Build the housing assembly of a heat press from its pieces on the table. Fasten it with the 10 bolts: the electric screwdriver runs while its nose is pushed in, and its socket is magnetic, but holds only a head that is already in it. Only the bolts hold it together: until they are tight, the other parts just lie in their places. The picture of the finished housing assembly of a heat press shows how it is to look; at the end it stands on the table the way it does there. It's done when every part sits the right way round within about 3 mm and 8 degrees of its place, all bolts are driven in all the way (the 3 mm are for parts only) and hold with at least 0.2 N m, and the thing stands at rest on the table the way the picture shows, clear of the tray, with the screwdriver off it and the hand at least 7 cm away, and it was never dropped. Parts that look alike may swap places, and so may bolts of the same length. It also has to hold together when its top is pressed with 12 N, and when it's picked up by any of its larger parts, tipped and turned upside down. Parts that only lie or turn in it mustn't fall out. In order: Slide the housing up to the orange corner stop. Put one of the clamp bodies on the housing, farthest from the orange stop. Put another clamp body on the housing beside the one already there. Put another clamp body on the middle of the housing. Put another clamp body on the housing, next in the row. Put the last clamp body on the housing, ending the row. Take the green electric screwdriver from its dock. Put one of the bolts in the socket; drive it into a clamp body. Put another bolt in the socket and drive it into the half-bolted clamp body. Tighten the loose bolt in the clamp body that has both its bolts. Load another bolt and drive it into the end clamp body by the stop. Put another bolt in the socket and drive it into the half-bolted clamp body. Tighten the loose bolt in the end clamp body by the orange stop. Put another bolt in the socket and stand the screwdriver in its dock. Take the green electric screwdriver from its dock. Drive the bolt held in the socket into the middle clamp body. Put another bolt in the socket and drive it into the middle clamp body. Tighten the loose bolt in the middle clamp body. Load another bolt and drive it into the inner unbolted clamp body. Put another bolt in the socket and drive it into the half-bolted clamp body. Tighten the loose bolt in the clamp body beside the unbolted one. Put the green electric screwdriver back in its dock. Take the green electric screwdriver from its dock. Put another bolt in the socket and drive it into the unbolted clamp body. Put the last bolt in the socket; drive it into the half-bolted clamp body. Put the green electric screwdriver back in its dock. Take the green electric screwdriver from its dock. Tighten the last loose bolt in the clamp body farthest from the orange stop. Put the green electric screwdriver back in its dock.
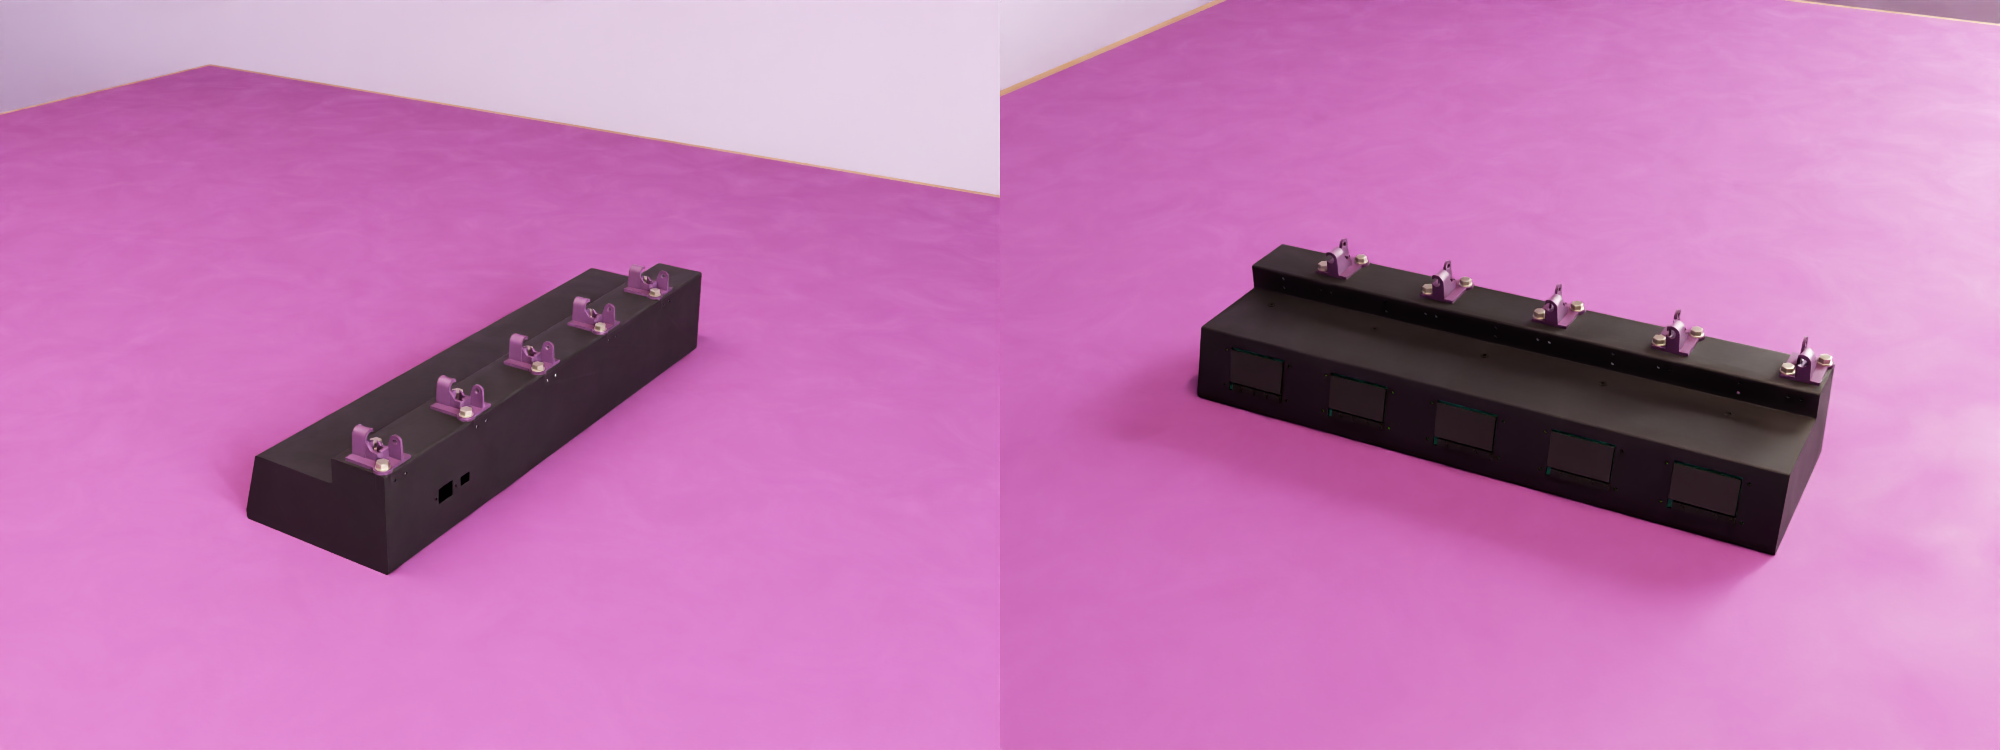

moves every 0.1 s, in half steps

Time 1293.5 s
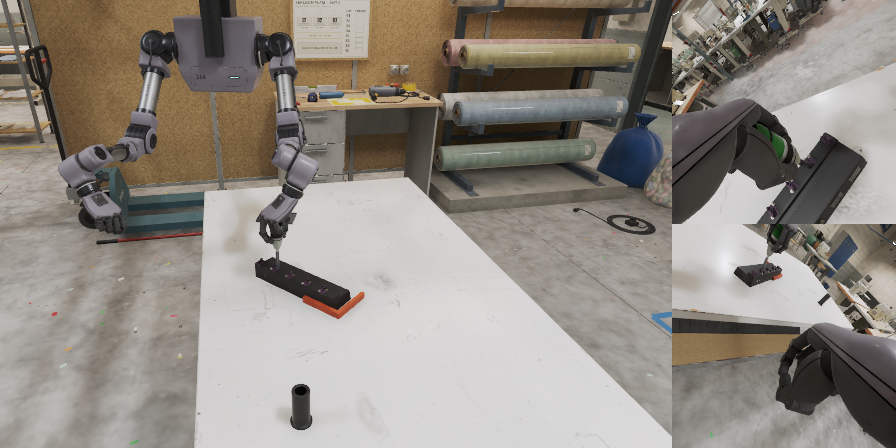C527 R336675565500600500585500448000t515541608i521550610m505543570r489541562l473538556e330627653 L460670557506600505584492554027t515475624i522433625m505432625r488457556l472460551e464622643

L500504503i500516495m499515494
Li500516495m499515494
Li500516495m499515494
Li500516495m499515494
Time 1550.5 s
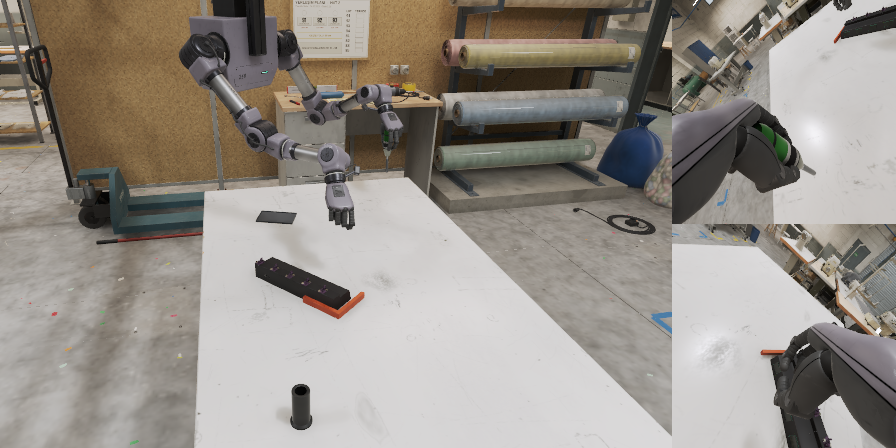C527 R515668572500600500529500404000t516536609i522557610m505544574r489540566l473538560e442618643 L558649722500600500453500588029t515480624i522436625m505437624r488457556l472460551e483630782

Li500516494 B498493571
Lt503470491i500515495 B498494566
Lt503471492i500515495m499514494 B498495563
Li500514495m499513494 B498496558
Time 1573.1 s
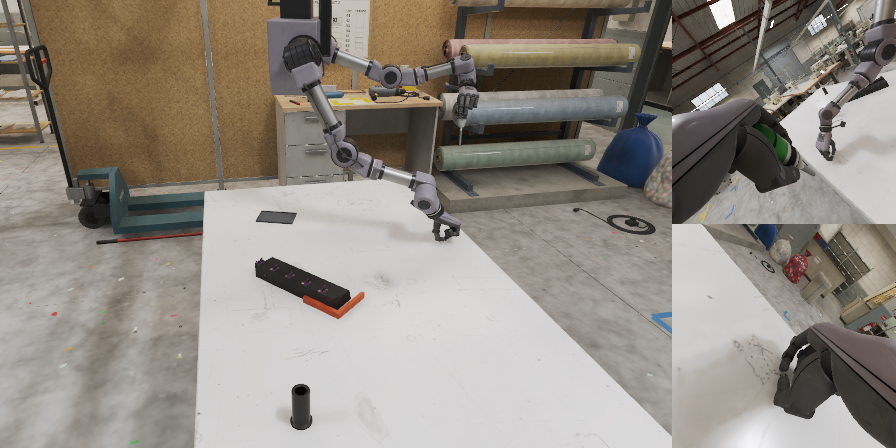C527 R607711629507599493590497544000t516536609i522557610m505544574r489540566l473538560e512632642 L630616714490589456512545588029t515480624i522436625m505437624r488457556l472460551e561585759

Li500514495m499513494
R501502499 Li500514495m499513494
Li500514495m499513494
R500504500 Li500514495m499513494
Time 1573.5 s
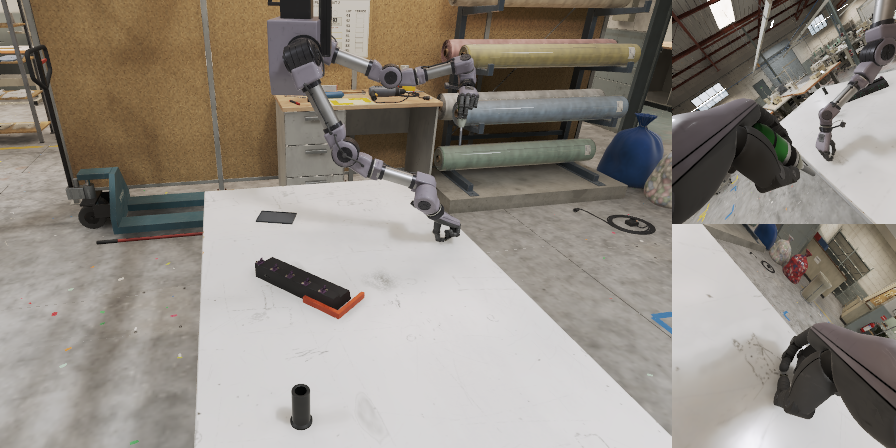C527 R607712629507599493590497544000t516536609i522557610m505544574r489540566l473538560e513631642 L630616714490589456512545588029t515480624i522436625m505437624r488457556l472460551e561585759

Li500514495m499513494
R500500500 Li500514495m499513494
Li500514495m499513494
R500500500 Lt503470491i500514495m499513494
Li500514495m499513494
Li500514495m499513494
Li500514495m499513494
Li500514495m499513494
Rt499500500 Li500514495m499513494
Li500514495m499513494
Li500514495m499513494
Li500514495m499513494
Rt501503500i500497500 Li500514495m499513494
Rt501505500i500495500 Li500514495m499513494
Li500514495m499513494
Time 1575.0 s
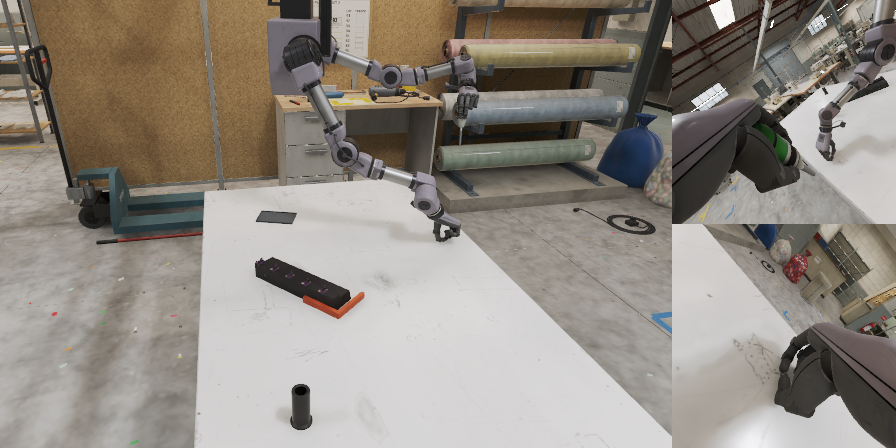C527 R607712629507599493590497544000t515538608i522555610m505544574r489540566l473538560e513631642 L630616714490589456512545588029t515480624i522436625m505437624r488457556l472460551e561585759

Rt500504500i500495500 Li500514495m499513494
Rt500499500i500499500 Li500514495m499513494
Rt500501499i500498498m500500499r500500499l500500499 Li500514495m499513494
Ri500498498m500500497r500500497l500500497 Li500514495m499513494
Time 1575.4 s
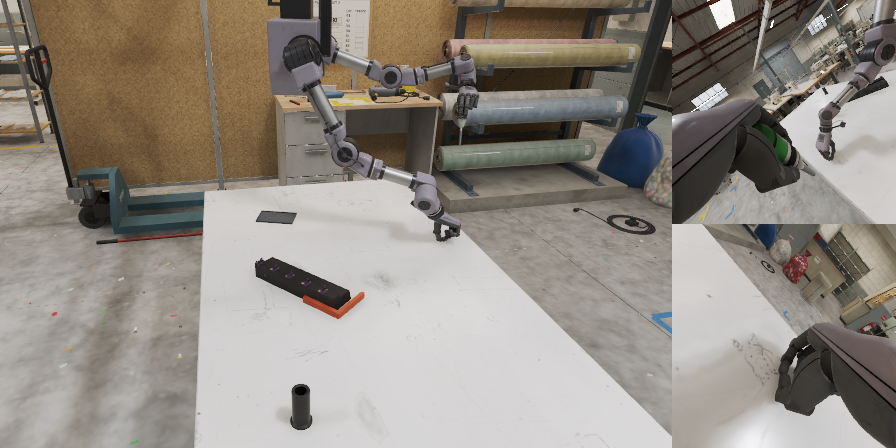C527 R607712629507599493590497544000t516540608i521552610m505544574r489540566l473538559e513631642 L630616714490589456512545588029t515480624i522436625m505437624r488457556l472460551e561585759

Rt500503499i500497499 Lt504470491i500514495m499513494
Ri500497499m500500497r500500497l500500497 Li500514495m499513494
Rm500500497r500501498l500501498 Li500514495m499513494
Rt501504498i500496497r500501498 Lt503470491i500514495m499513494
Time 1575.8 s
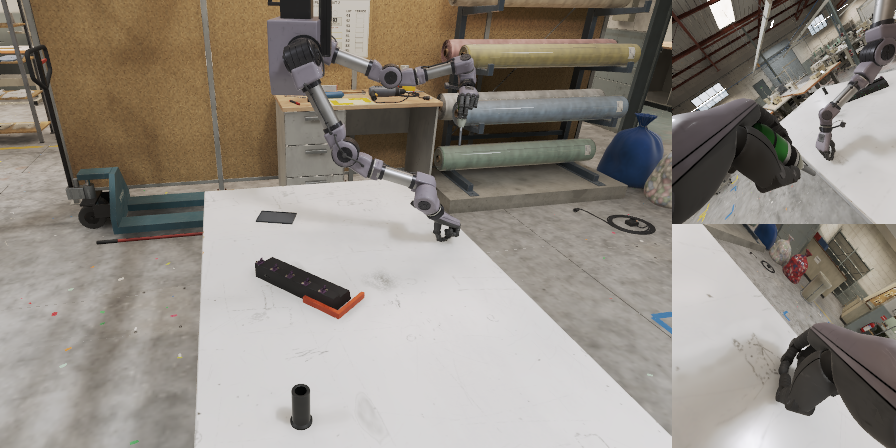C527 R607712629507599493590497544000t515540608i521551610m505544570r489540562l473538556e513631642 L630616714490589456512545588029t515480624i522436625m505437624r488457556l472460551e561585759

R500498500t501505498i499495497m500500497r500500497l500501498 Li500514495m499513494
R500494500m500500497r500500497l500501498 Li500514495m499513494
R500490500t502506497i500494496m500500497 Li500514495m499513494
R501486501t502504498i500496497m500500497r500501498l500501498 Li500514495m499513494
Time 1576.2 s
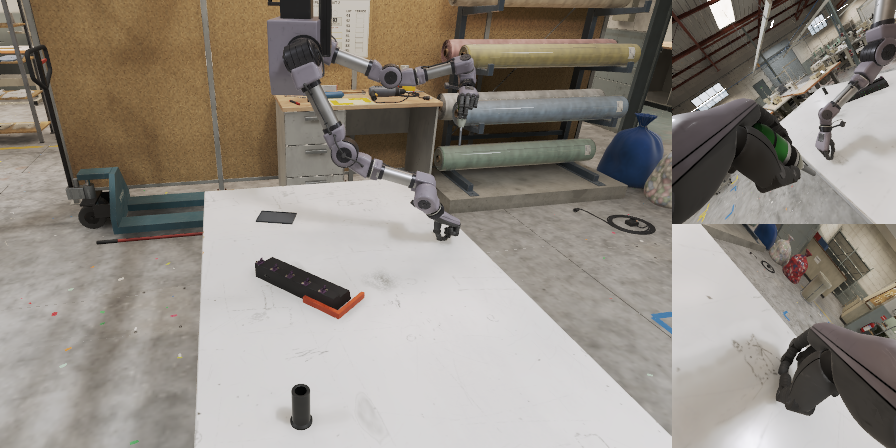C527 R607711629507599493590497544000t515541608i521551610m505544566r488541559l473539554e512632642 L629616714490589456512545588029t515480624i522436625m505437624r488457556l472460551e561585759

R501482501m500500499r500501499l500500499 Li500514495m499513494
R501478501r500501500 Li500514495m499513494
R500478500m500500501l500500501 Li500514495m499513494
R501482499l500500501 Li500514495m499513494
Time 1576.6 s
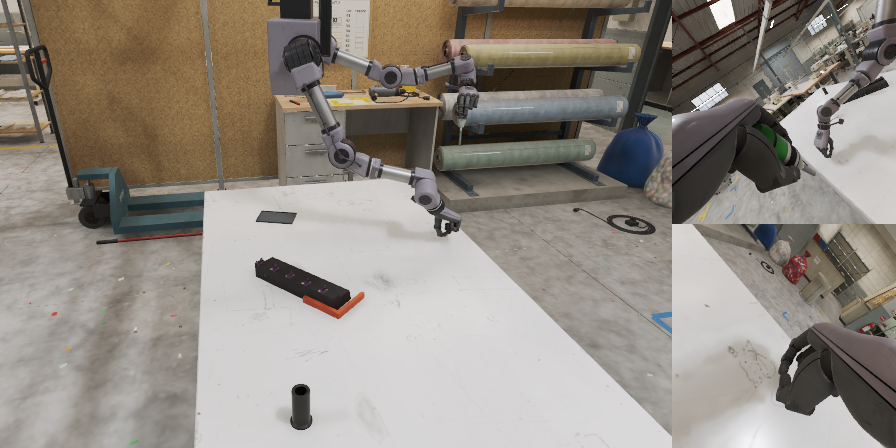C527 R607706629508599493590497544000t515541608i521551610m505544565r488542558l472539553e510633642 L630616714490589456512545588029t515480624i522436625m505437624r488457556l472460551e561585759

R501488501m500500501 Lt502470491i500514495m499513494
R501492501 Li500514495m499513494
Li500514495m499513494
Li500514495m499513494
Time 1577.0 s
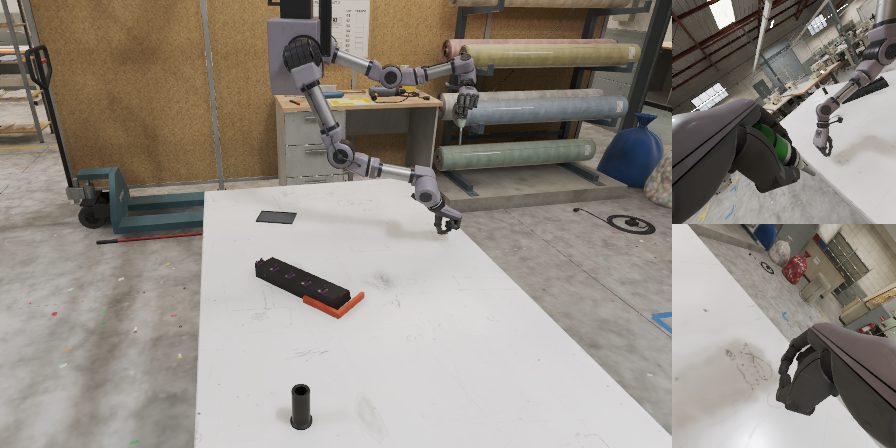C527 R607704629507599493590497544000t515541608i521551610m505544566r488542558l472539553e509633642 L629616714490589456512545588029t515480624i522436625m505437624r488457556l472460551e561585759

Li500514495m499513494
Li500514495m499513494
Li500514495m499513494
Li500514495m499513494
Li500514495m499513494
R500496500 Li500514495m499513494
R500486503 Li500514495m499513494
R503474506 Li500514495m499513494
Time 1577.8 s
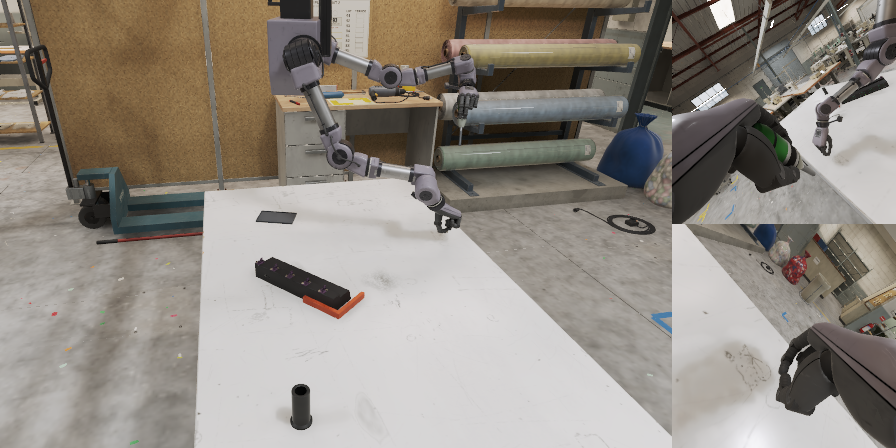C527 R607702630507599493590497544000t515541608i521551610m505544566r488542558l472539553e508633642 L629616714490589456512545588029t515480624i522436625m505437624r488457556l472460551e561585759

R507456507 Li500514495m499513494
R509442508 Li500514495m499513494
R509432511 Li500514495m499513494
R512434516 Li500514495m499513494
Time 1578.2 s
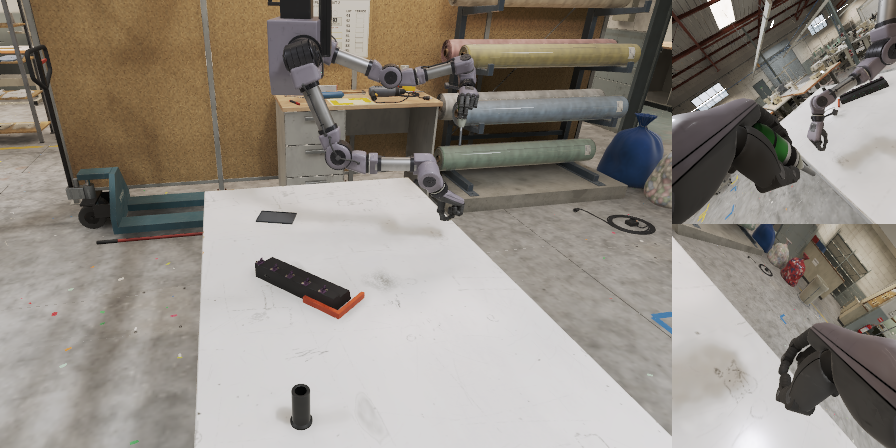C527 R609690632508599492590496544000t515541608i521551610m505544566r488542558l472539553e507634643 L629616714490589456512545588029t515480624i522436625m505437624r488457556l472460551e561585759

R518444522 Li500514495m499513494
R521460524 Li500514495m499513494
R518478522 Li500514495m499513494
R515490519 Li500514495m499513494
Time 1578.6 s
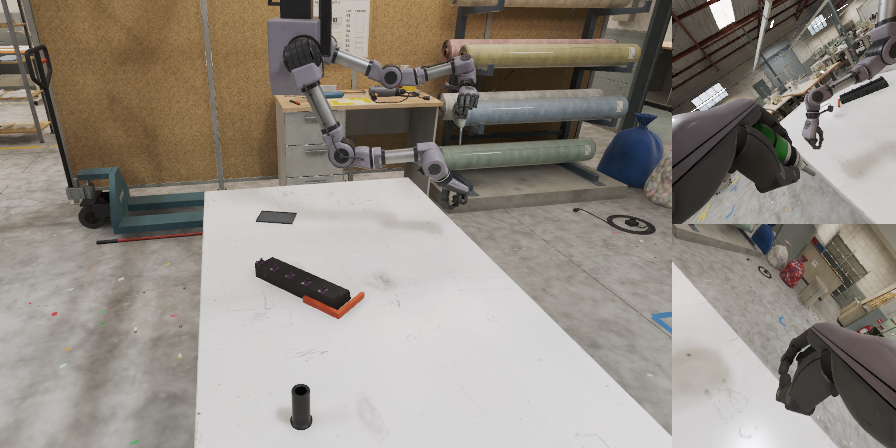C527 R612682637507599493590497544000t515541608i521551610m505544566r488542558l472539553e510633646 L630616714490589456512545588029t515480624i522436625m505437624r488457556l472460551e561585759

R508498510 Li500514495m499513494
Li500514495m499513494
Li500514495m499513494
Li500514495m499513494
Li500514495m499513494
Lt503470491i500514495m499513494
Li500514495m499513494
Li500514495m499513494 B499501497
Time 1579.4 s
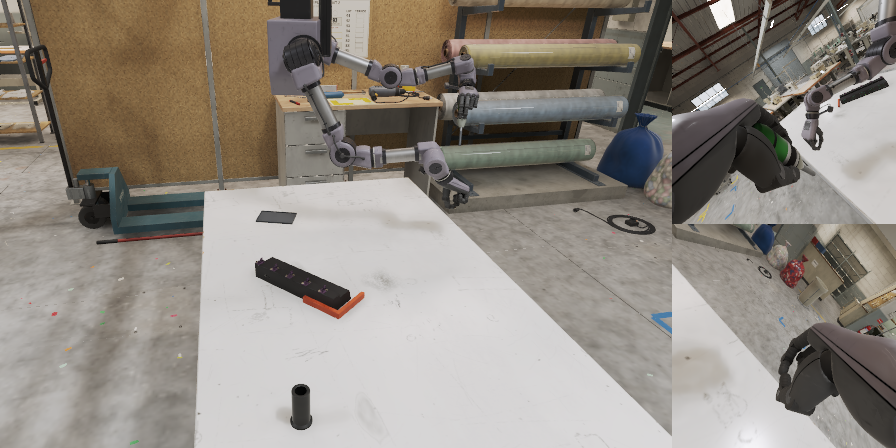C527 R613682637507599493590497544000t515541608i521551610m505544566r488542558l472539553e511633647 L629616714490589456512545588029t515480624i522436625m505437624r488457556l472460551e561585759

Li500514495m499513494 B496502490
Li500514495m499513494 B491505481
Li500514495m499513494 B486508470
Li500514495m499513494 B483510461
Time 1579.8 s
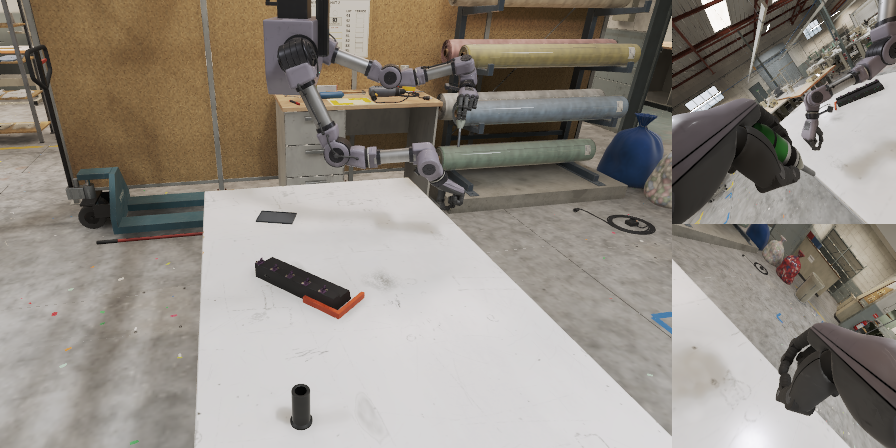C527 R606682632507599492592497539000t515541608i521551610m505544566r488542558l472539553e504633647 L626616708487589456517545587029t515480624i522436625m505437624r488457556l472460551e560585756

Li500514495m499513494 B479512452
Li500514495m499513494 B475515444
Li500514495m499513494 B473517437
Li500514495m499513494 B471518431
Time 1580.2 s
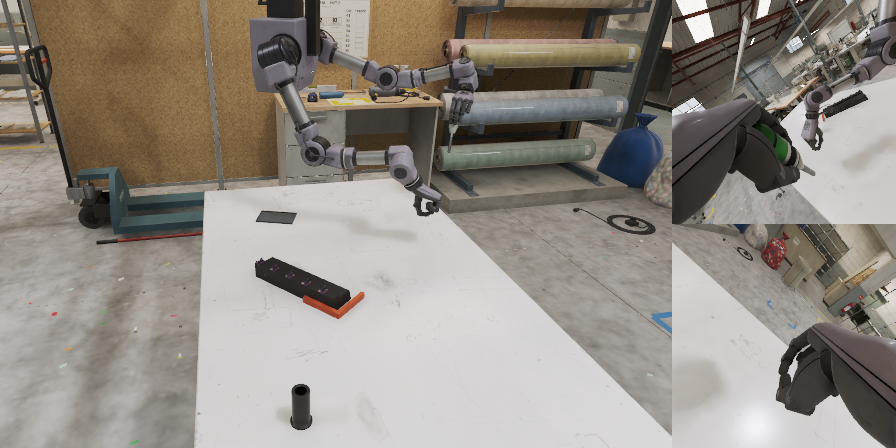C527 R581682617506599491597497524000t515541608i521551610m505544566r488542558l472539553e483633649 L614616689480589459531545584029t515480624i522436625m505437624r488457556l472460551e557585747

Li500514495m499513494 B468520426
Li500514495m499513494 B466521422
Li500514495m499513494 B466521422
Li500514495m499513494 B466522420
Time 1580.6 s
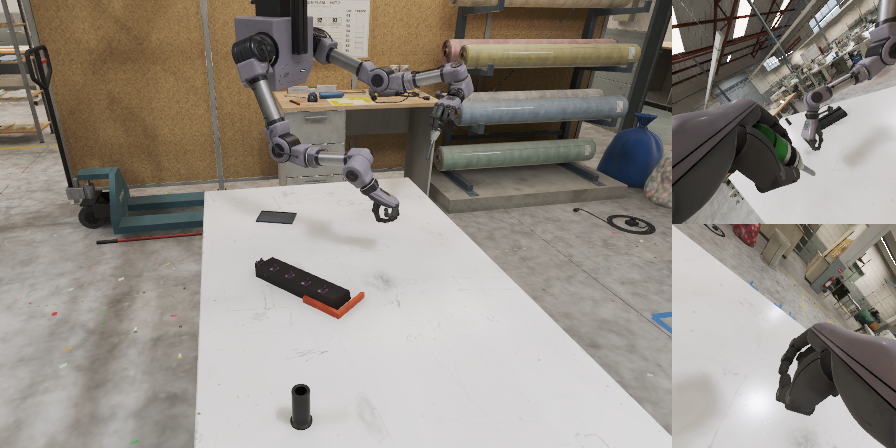C527 R543682604504599490600496501000t515541608i521551610m505544566r488542558l472539553e455633657 L591616666471589465549545574029t515480624i522436625m505437624r488457556l472460551e549585736

Li500513495m499513494 B465523418
Rt502504498i499495497 Li500513495m499513494 B466522420
R501500501t502505498m500500499l500500499 Li500513495m499513494 B467521422
Ri499494496m500501498r500500499 Lt503469490i500514495 B469519427
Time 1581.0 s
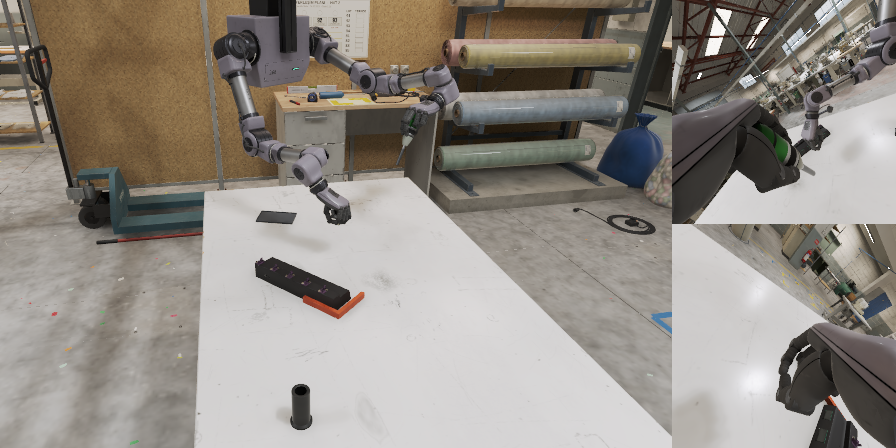C527 R502682600501599490597496477000t515541608i521551610m505544566r488542558l472539553e429633672 L563616648464589473566545560029t515480624i522436624m505437624r488457556l472460551e539585726

Rr500501498l500501498 Lt503468490i500514495m499514494 B471518432
Rm500501498 B473517438
Li500515495 B476514446
Rr500500499l500500499 Li500515496 B479512452
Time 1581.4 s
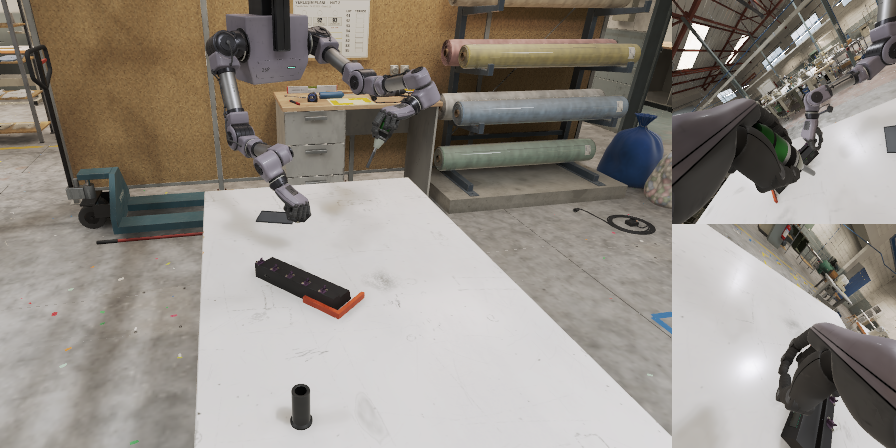C527 R469682604499599490591496459000t515541608i521551610m505545563r488543557l472540551e411633689 L539616640459589480576545547029t515480624i522436624m505437624r488457556l472460551e529585721

Rm500500499 Li500514495 B483510460
Li500514495 B487508470
Lt503470491i500514495m499513494 B491505480
Rt503505497 Lt503471492i500513496 B496502491
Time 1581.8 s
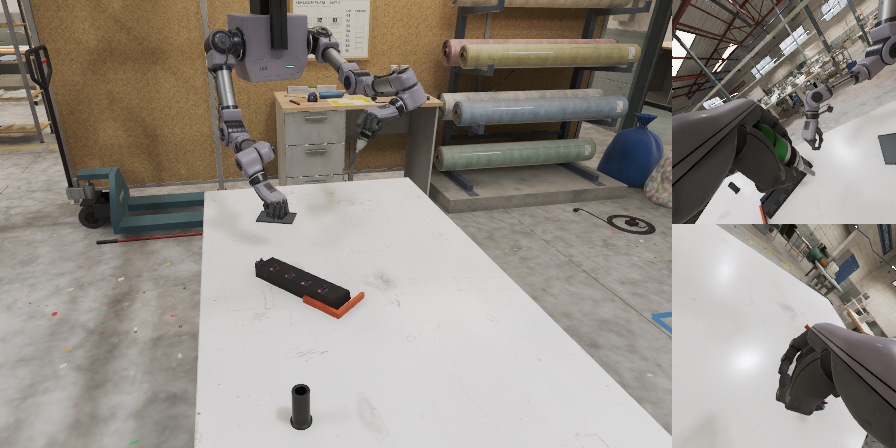C527 R453682608498599490587496450000t515541608i521551610m505545563r488543556l472540551e404633698 L526616637458589484580545539029t515480624i522436625m505437624r488457556l472460551e524585719

Lt503472492i500513496
Li500513496m499512495
Li500513496m499512495
Li500513496m499512495
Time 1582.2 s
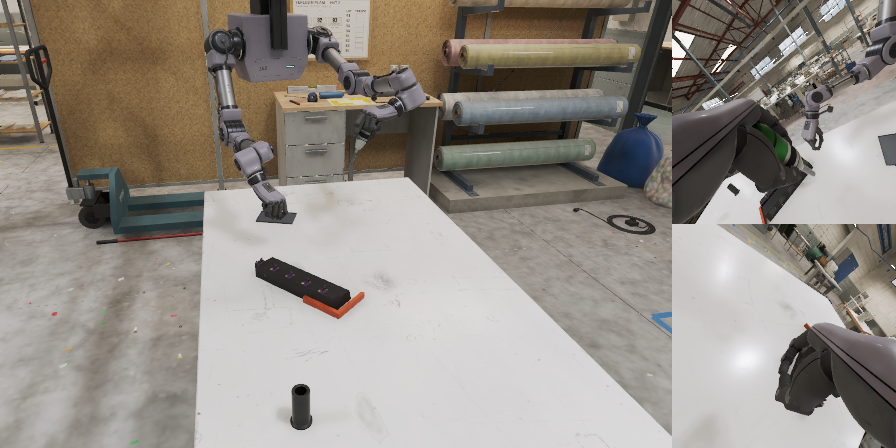C527 R452682608498599490587497450000t516540608i521551610m505545563r488543556l472540551e404633698 L525616637458589484580545539029t515480624i522436625m505437624r488457556l472460551e524585718

Li500513496m499512495
Lt503473493i500512496m499512495
Li500512496m499512495
Lt502474493i500512496m499512495
Li500512496m499511495
Rt502506497 Li500512496m499511495
Lt503472492i500513496m499512495
